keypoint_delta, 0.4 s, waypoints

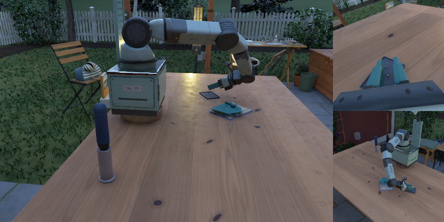R 259 430 1435, -72 45 53, 59 -1 81, 24. Camera 1241, 0 38 93, 100 0 0

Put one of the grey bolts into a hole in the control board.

R496507506502488517507489513
